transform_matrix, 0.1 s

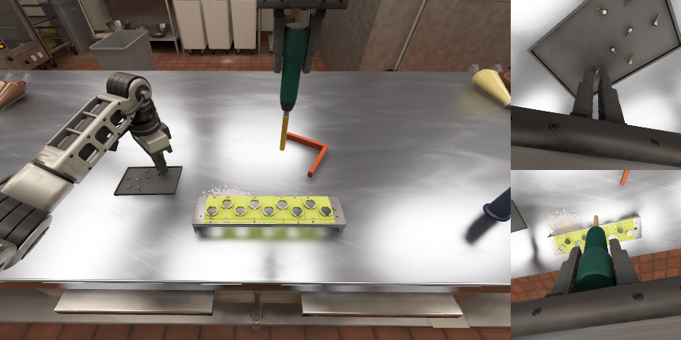R 484 -56 306, 2 1 -100, 0 -100 -1, 34. L 542 245 26, 0 0 -100, 72 69 0, 8. Base. Head 0 45. Camera 122 0 435, 71 0 -71, 0 -100 0
right matrix: 1.000 -0.002 0.023 0.484 -0.002 -1.000 0.006 -0.056 0.023 -0.006 -1.000 0.306; gripper: 0.034
left matrix: -0.694 0.720 0.003 0.542 0.720 0.694 0.001 0.245 -0.001 0.003 -1.000 0.026; gripper: 0.008
base: 0.000 0.000 0.000
head: 0.002 0.784

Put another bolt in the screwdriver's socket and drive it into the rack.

right matrix: 1.000 -0.001 0.023 0.483 -0.001 -1.000 0.007 -0.056 0.023 -0.007 -1.000 0.307; gripper: 0.025
left matrix: -0.642 0.766 0.003 0.541 0.766 0.642 0.001 0.245 -0.001 0.003 -1.000 0.021; gripper: 0.009
